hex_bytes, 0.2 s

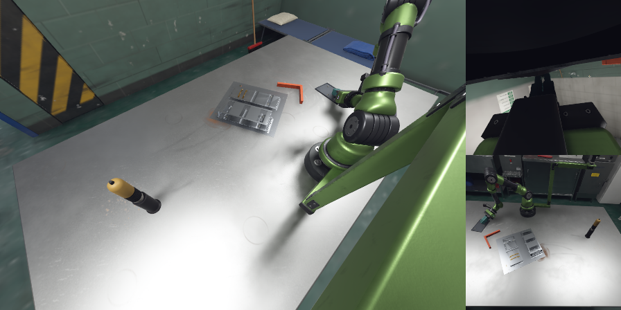R 525 503 687, 1 40 91, -100 0 1, 6. Camera 531, 0 85 52, 100 0 0

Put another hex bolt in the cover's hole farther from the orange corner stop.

77792B7927879377C7F70
